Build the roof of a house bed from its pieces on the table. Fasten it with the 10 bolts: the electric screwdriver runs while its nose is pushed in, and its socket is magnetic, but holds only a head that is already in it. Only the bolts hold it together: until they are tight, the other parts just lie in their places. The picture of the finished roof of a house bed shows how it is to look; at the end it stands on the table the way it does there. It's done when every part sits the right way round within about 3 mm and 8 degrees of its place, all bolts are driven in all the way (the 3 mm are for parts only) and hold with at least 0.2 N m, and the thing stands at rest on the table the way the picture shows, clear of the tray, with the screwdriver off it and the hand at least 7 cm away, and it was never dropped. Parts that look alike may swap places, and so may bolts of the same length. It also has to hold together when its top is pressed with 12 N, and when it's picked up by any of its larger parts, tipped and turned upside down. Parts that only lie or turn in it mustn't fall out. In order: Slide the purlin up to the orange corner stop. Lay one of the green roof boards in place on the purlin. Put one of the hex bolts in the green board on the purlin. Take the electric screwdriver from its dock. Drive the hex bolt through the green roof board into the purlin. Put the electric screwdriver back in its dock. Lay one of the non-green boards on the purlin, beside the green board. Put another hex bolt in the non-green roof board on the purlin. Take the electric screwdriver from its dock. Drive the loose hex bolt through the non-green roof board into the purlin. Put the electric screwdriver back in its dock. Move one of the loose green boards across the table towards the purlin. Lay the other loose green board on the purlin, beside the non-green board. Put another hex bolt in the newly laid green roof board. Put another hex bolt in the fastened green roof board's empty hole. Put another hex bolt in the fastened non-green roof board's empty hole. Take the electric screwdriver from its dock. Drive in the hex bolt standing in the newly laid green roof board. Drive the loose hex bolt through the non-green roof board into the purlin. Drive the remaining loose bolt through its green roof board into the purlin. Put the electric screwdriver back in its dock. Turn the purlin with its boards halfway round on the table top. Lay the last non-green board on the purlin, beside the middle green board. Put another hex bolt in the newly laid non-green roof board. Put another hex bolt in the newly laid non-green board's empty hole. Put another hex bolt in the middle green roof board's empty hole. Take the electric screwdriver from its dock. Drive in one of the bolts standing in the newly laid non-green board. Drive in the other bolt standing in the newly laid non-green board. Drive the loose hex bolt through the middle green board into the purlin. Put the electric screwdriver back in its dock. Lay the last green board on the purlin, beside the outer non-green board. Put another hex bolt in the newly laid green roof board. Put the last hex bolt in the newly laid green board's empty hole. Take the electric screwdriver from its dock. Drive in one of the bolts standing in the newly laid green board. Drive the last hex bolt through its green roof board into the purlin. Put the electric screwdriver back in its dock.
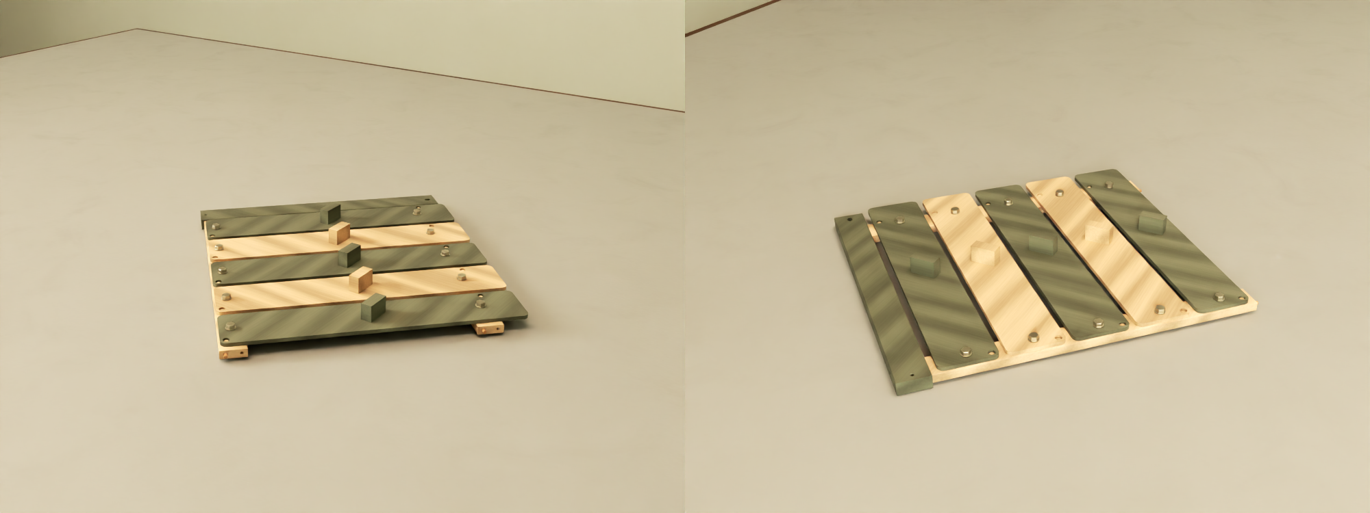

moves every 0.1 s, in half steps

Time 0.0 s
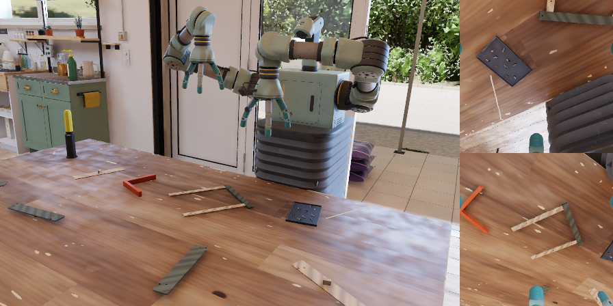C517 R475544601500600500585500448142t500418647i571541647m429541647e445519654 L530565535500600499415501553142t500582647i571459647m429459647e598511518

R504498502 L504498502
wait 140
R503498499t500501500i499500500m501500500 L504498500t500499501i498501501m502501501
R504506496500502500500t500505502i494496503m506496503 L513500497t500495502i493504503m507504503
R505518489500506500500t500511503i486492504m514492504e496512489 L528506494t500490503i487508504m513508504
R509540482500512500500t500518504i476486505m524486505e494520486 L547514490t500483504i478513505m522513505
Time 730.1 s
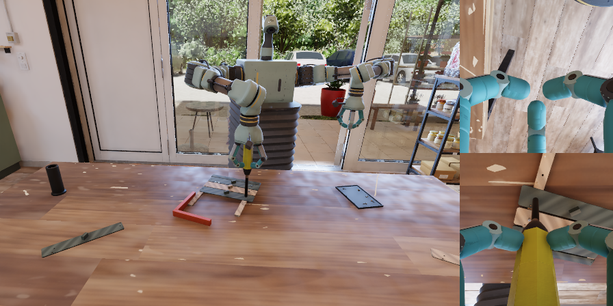C523 R515594447500600505416498554025t500479632i517509632m482510632e470527499 L637586533499600499436501577015t500515632i513492633m486492633e687523583

hold
hold
hold
hold
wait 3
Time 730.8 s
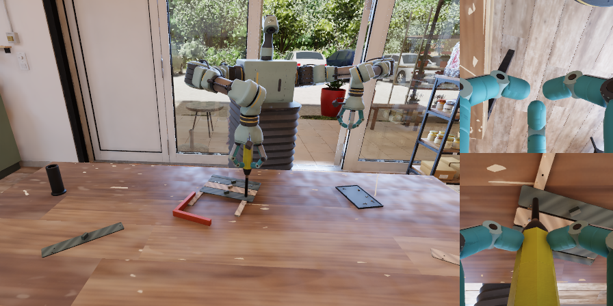C523 R515594447500600505416498554025t500479632i517509632m482510632e470527499 L637586533499600499436501577015t500515632i513492633m486492633e687523583

hold
hold
hold
hold
hold
Rm509493494
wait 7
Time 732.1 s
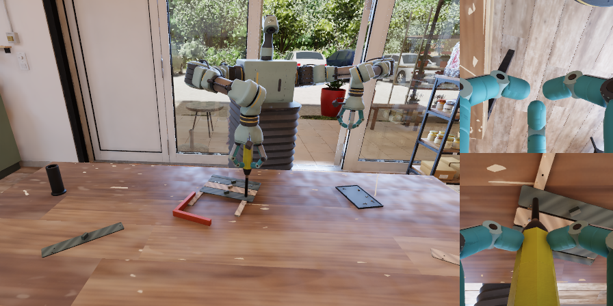C523 R515594447500600505416498554025t500479632i517509632m482510632e470527499 L637586533499600499436501577015t500515632i513492633m486492633e687523583

hold
hold
hold
hold
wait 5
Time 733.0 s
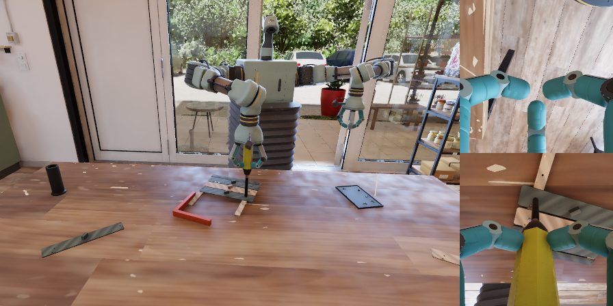C523 R515594447500600505416498554025t500479632i517509632m482510632e470527499 L637586533499600499436501577015t500515632i513492633m486492633e687523583

hold
hold
hold
hold
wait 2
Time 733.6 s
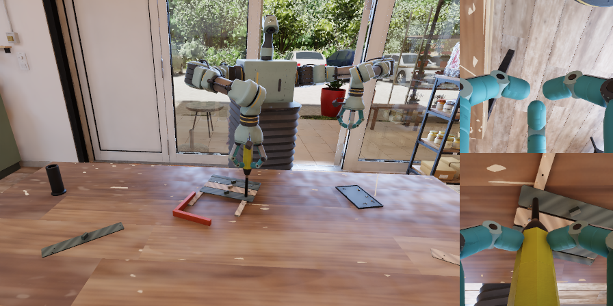C523 R515594447500600505416498554025t500479632i517509632m482510632e470527499 L637586533499600499436501577015t500515632i513492633m486492633e687523583

R498502504t500512492i488489490m510493493
R498506504i487489489m511492492
R498512504t501513492
R499516503
R498518501i486489489m512492492
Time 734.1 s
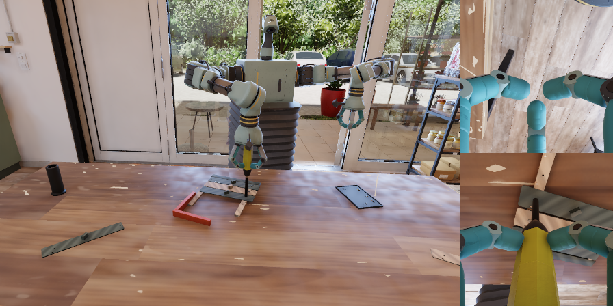C523 R515596447501600504416498554025t500479632i517509632m482510632e470527499 L637586533499600499436501577015t500515632i513492633m486492633e687523583

R498520501
R497524502t501513492i485488489
R497528502t500512493i484491488m517491488
R495532503i483491487m518490488
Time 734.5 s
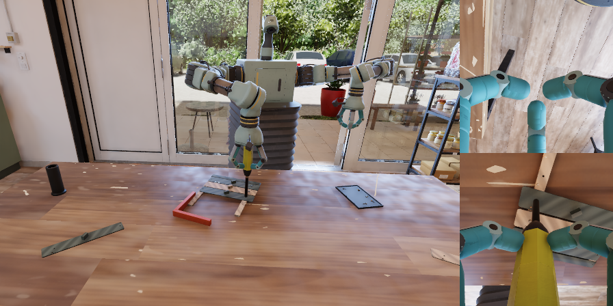C523 R515596447501600504416498554025t500479631i517510632m482510631e471528499 L637586534499600499436501577015t500515632i513492633m486492633e687523583

R495532503t500513493m518490487
R495532503t500513492i482489486m519489486
Rt500514492i481489486m520489486
hold
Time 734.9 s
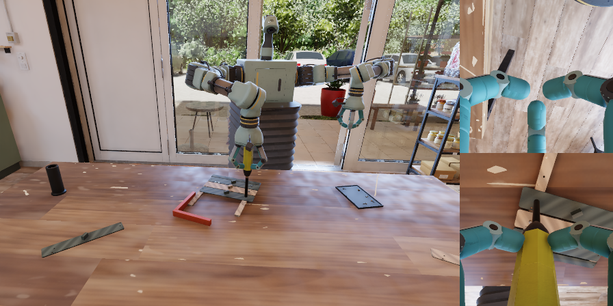C523 R516596447501600504416499554025t500480631i517510631m481511631e471528499 L637586534499600499436501577015t500515632i513492633m486492633e687523583

hold
hold
hold
R493532504
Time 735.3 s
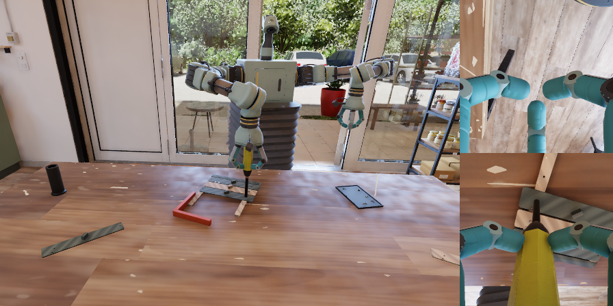C523 R516596447501600504416498554025t500480631i517510631m482511631e471528499 L637586533499600499436501577015t500515632i513492633m486492633e687523583

R492534503
R492536503
hold
hold
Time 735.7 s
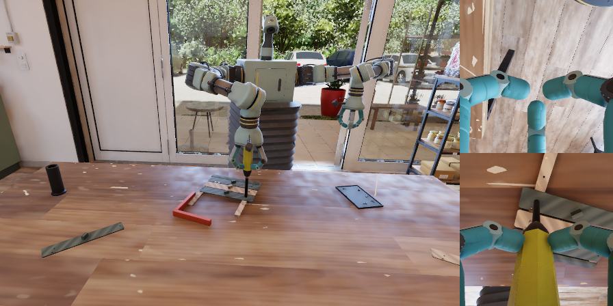C523 R515596447501600504416499554025t500480631i517510631m481511631e471529499 L637586534499600499436501577015t500515632i513492633m486492633e687523583

hold
R493534504
hold
hold
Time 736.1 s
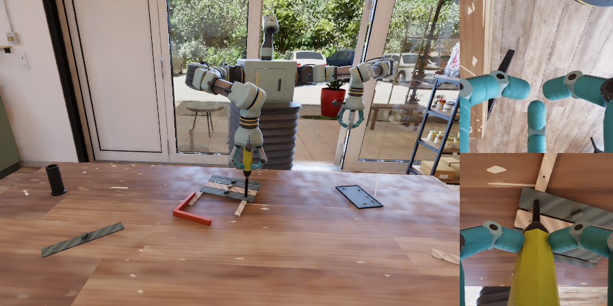C523 R515596447501600504416499554025t500480631i517510631m481511631e471529499 L637586533499600499436501577015t500515632i513492633m486492633e687523583

hold
hold
R493536504
hold
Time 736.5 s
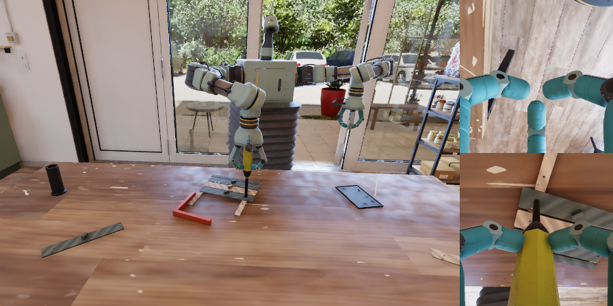C523 R515597447501600504416499554025t500480631i517510631m481511631e471529499 L637586533499600499436501577015t500515632i513492633m486492633e687523583

hold
hold
hold
hold
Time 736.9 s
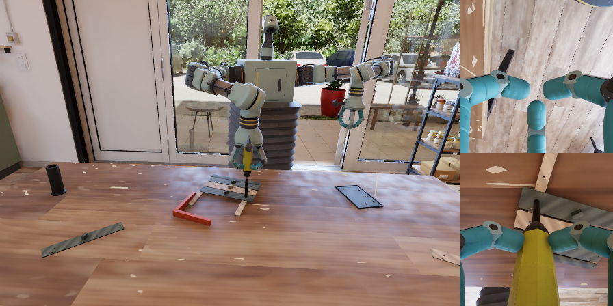C523 R515597447501600504416499554025t500480631i517510631m481511631e470529499 L637586534499600499436501577015t500515632i513492633m486492633e687523583

hold
hold
R491536504
hold
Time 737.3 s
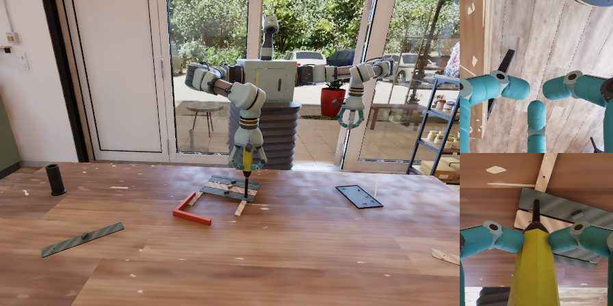C523 R515597447501600504416499554025t500480631i517510631m481511631e470529499 L637586533499600499436501577015t500515632i513492633m486492633e687523583

hold
hold
hold
hold
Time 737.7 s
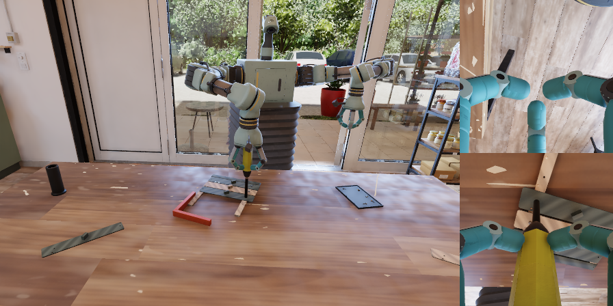C523 R515597447502600504416499554025t500479631i518509631m482512631e470529499 L637586534499600499436501577015t500515632i513492633m486492633e687523583

hold
hold
hold
hold
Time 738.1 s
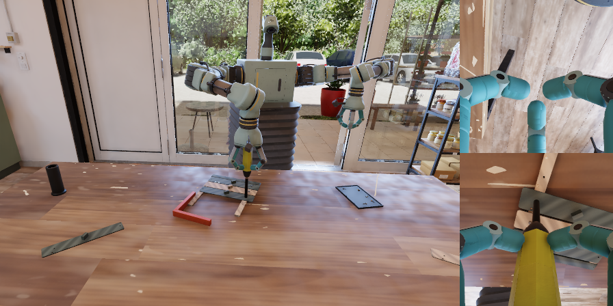C523 R515597447502600504416499554025t500479631i517509631m482512631e470529499 L637586533499600499436501577015t500515632i513492633m486492633e687523583

hold
hold
hold
hold
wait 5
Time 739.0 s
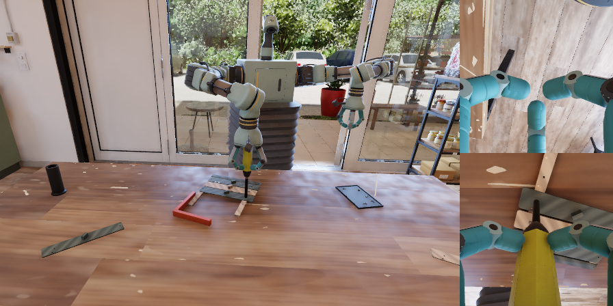C523 R515597447502600504416499554025t500479631i517509631m482512631e470529499 L637586534499600499436501577015t500515632i513492633m486492633e687523583

hold
hold
hold
hold
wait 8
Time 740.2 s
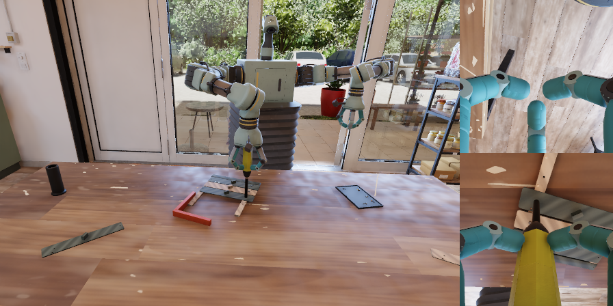C523 R515597447502600504416499554025t500479631i517509631m482512631e470529499 L637586534499600499436501577015t500515632i513492633m486492633e687523583

hold
hold
hold
hold
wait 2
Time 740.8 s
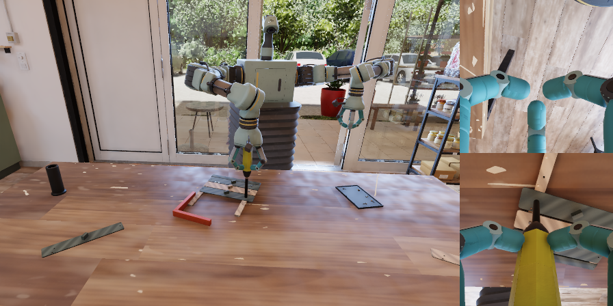C523 R515597447502600504416499554025t500479631i517509631m482512631e470529499 L637586534499600499436501577015t500515632i513492633m486492633e687523583

hold
hold
hold
hold
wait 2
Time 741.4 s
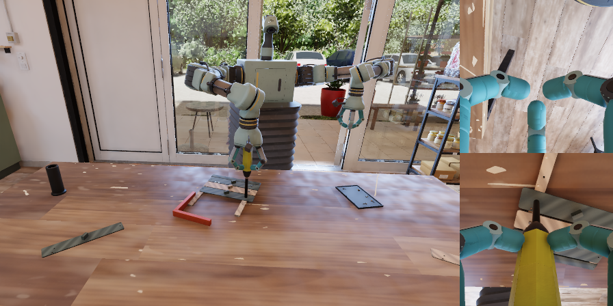C523 R515597447502600504416499554025t500479631i517509631m482512631e470529499 L637586534499600499436501577015t500515632i513492633m486492633e687523583

hold
hold
hold
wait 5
R493530504t500513493i483491488m518488488
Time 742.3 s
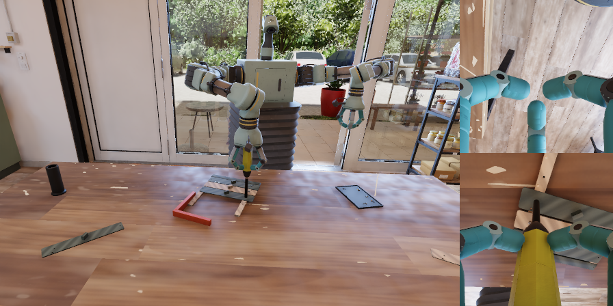C523 R515597447502600504416499554025t500479631i517509631m482512631e470529499 L637586534499600499436501577015t500515632i513492633m486492633e687523583

R495518503t500512494i484491489m516489489
R495506503t500511494i485492490m515490490
R497498502
R498494504t500510495i486493491m514491491
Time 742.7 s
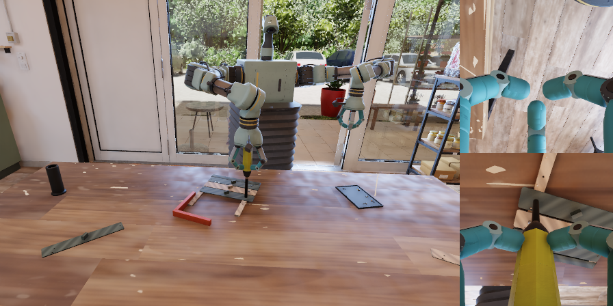C523 R515596447501600505416498554025t500479631i517509632m482511631e470528499 L637586533499600499436500577015t500515632i513492633m486492633e687523583

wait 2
Ri487493491
hold
Rm513492491
hold
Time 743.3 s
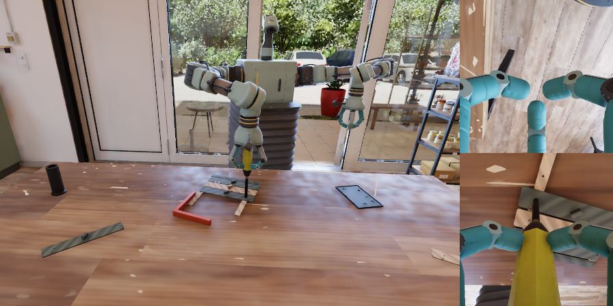C523 R515596447501600504416498554025t500479632i517509632m482511632e470528499 L637586533499600499436501577015t500515632i513492633m486492633e687523583

hold
hold
hold
hold
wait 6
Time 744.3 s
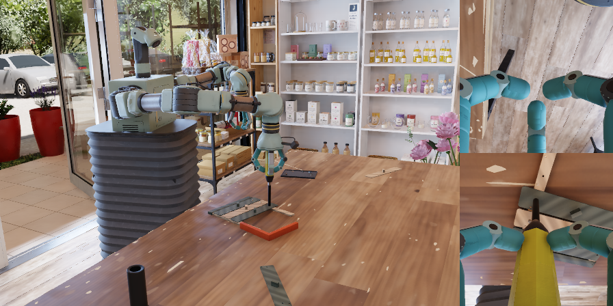C515 R530623616497600503413498451025t500479632i517509632m482511632e464555600 L511613764501600499402501479015t500515632i513492633m486492633e490550831

hold
hold
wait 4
R490502497500500496500
R482502495501500489500
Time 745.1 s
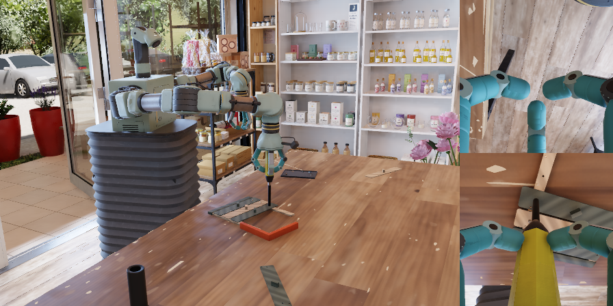C515 R530623616497600503413499451025t500479632i517509632m482511632e463555599 L511613764501600499402501479015t500515632i513492633m486492633e490550831

R470502493505500478500
R457504491507500470500
R451508490508502464500
R448510491508502459500
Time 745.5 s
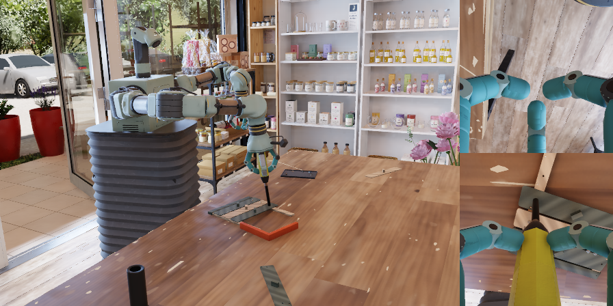C515 R525624615515599506414516451025t500479632i517509632m482511632e449558587 L511613764501600499402501479015t500515632i513492633m486492633e490550831

R451514490507502461500
R453514491508500464500
R464510492508500472500i488493491
R475504496505500482500m514493491
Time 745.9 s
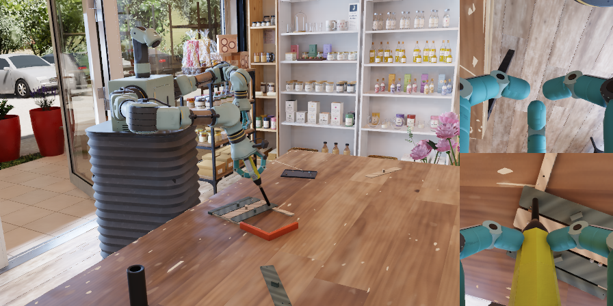C515 R517626613539592511421539453025t500479632i517509632m482511632e431564577 L511613764501600499402501479015t500515632i513492633m486492633e490550831

R489494499502500492500t500510494
R497486501
R504480502498500504500
R509476505497500510500
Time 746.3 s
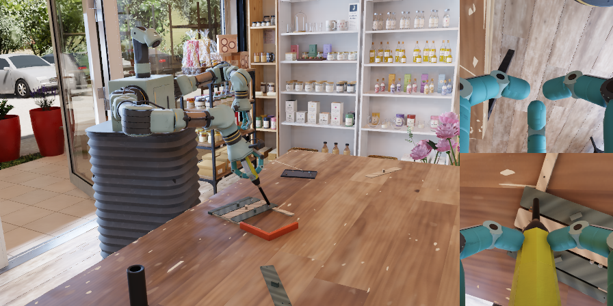C515 R517625613541590512422542453025t500479632i517509632m482511632e429565576 L511613764501600499402501479015t500515632i513492633m486492633e490550831

R513472505496502520500
R516464504495504527500
R502466501496510529500
R481470497498520529500e532462517
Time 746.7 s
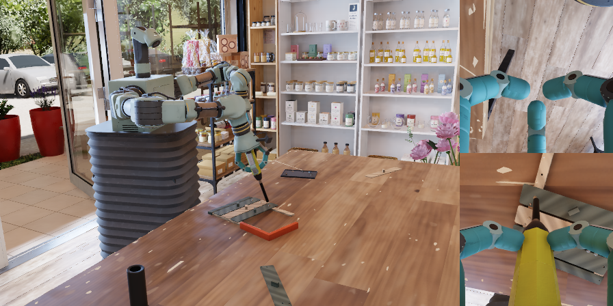C515 R519620613528596508416528454025t500479632i517509632m482511632e438559580 L511613764501600499402501479015t500515632i513492633m486492633e490550831

R457480491500528525500
R445482484502532522500
R435492481502534522500
R438488480500536521500i488492491
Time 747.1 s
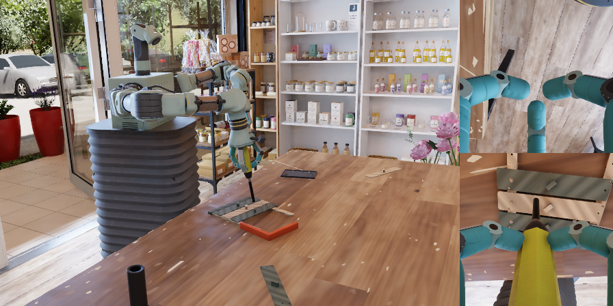C515 R509617611514599505405514472025t500479632i517509632m483511632e436555580 L511613764501600499402501479015t500515632i513492633m486492633e490549831

R440488481499536520500
R440488484499534520500
R448492486500530518500
R460496490499522515500
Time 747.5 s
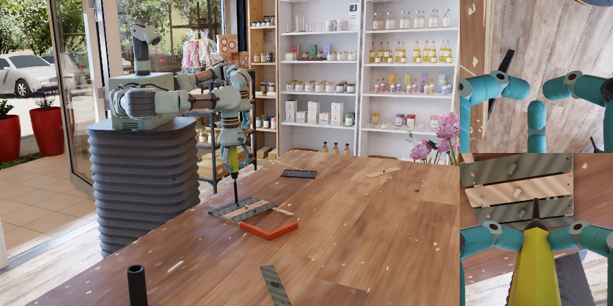C515 R499616608503600503400504492025t500479632i518509632m483511632e432553578 L511613764501600499402501479015t500515632i513492633m486492633e490549831

R475504496497514510500
R488506498
R496506500m513492491
R497504501
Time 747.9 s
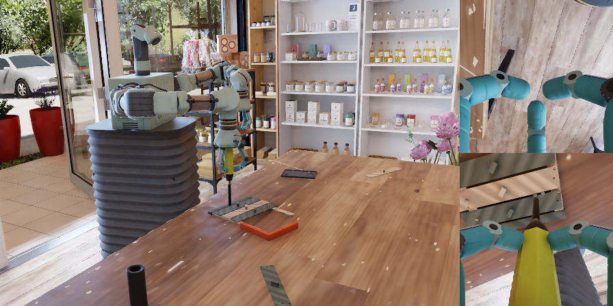C515 R495618606498600502400498501025t500479632i518509632m483511632e432553578 L511613764501600499402501479015t500515632i513492633m486492633e490549831

hold
hold
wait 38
R500498500501500498500
R501502498
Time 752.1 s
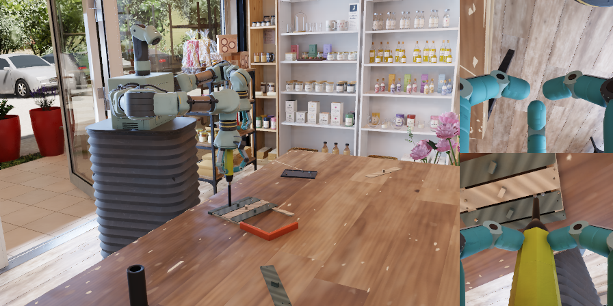C515 R495618607498600502400498500025t500479632i518509632m483511632e431554578 L511613764501600499402501479015t500515632i513492633m486492633e490549831

R501506498
R499506497501500498500i488491491
R498504499
R498502499
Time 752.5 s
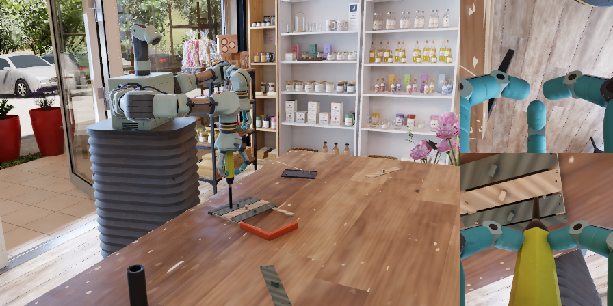C515 R495620606499600503400499501025t500479632i518509632m483511632e431555578 L511613764501600499402501479015t500515632i513492633m486492633e490549831

R499504502
R499504502
R499504502
R497504501
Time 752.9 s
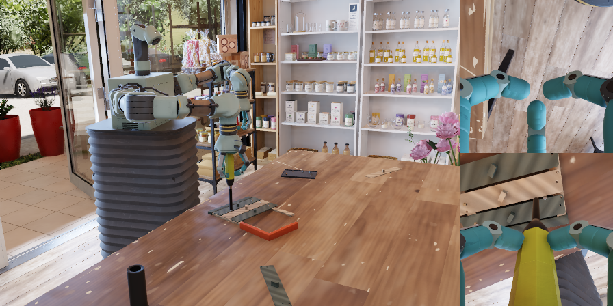C515 R496622606499600503400499500025t500479632i518509632m483511632e431556578 L511613764501600499402501479015t500515632i513492633m486492633e490549831

R497504501
R497504501
R497504501
R497506501
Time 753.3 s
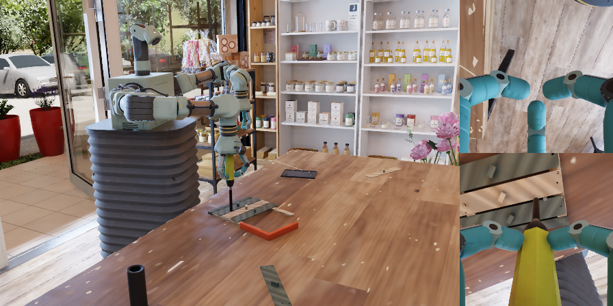C515 R496623606499600503400499500025t500479632i518509632m483511632e431556578 L511613764501600499402501479015t500515632i513492633m486492633e490549831

hold
R497506501
R497506501
hold
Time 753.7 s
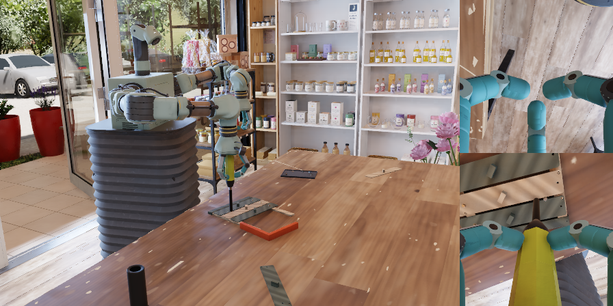C515 R496623606499600502400499500025t500479632i518509632m483512632e431556578 L511613764501600499402501479015t500515632i513492633m486492633e490549831

R498506499
R498508499
hold
hold
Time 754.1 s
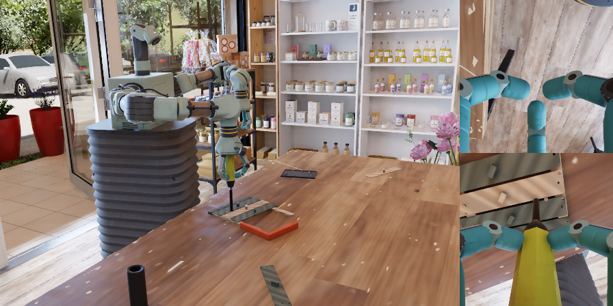C515 R496623606499600503400499500025t500479632i518509632m483512632e432557578 L511613764501600499402501479015t500515632i513492633m486492633e490549831

R496506500
R496508500m512491491
R494508499
hold
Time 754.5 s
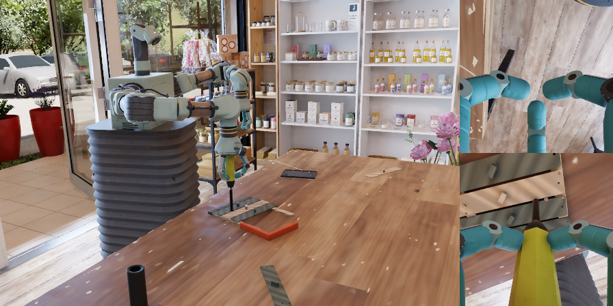C515 R496623606500600503400500500025t500479632i518509632m483511632e431557578 L511613764501600499402501479015t500515632i513492633m486492633e490549831

R495508497
R496508498
hold
hold
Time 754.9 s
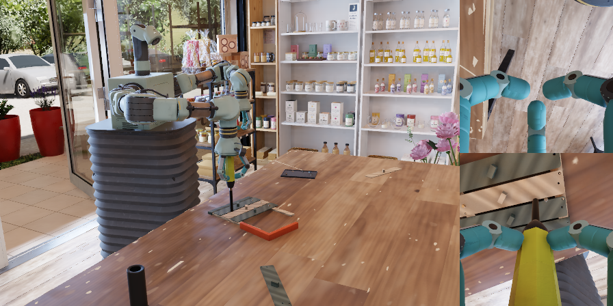C515 R496624606500600503400500500025t500479632i518509632m483511632e431557578 L511613764501600499402501479015t500515632i513492633m486492633e490549831

hold
hold
hold
Re504538500
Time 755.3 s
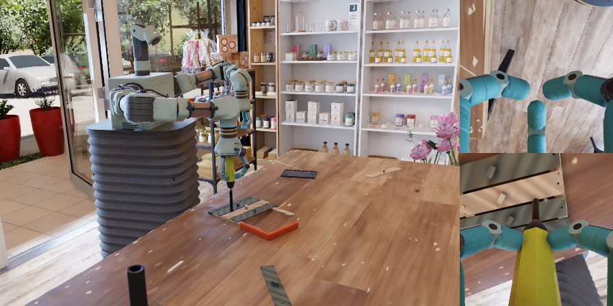C515 R496624606500600503400500500025t500479632i518509632m483511632e431557578 L511613764501600499402501479015t500515632i513492633m486492633e490549831

hold
R496504500
R496494500
R496490500
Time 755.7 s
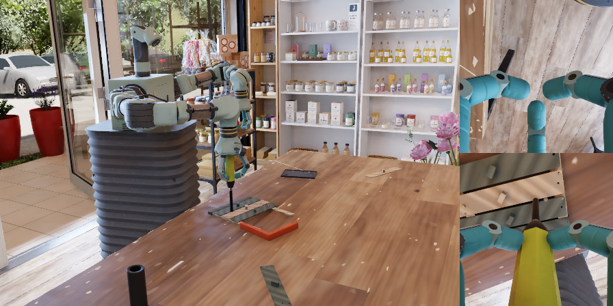C515 R496623606500600503400500500025t500479632i518509632m483511632e431561577 L511613764501600499402501479015t500515632i513492633m486492633e490550831

R496484500
R497478501i488492492
R497472501
R496476500
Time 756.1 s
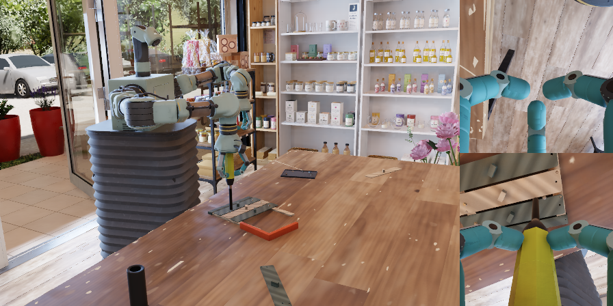C515 R495621606499600503400499500025t500479632i518509632m483511632e431559577 L511613764501600499402501479015t500515632i513492633m486492633e490550831

R496480495
R492486485
R487488468
R481490458
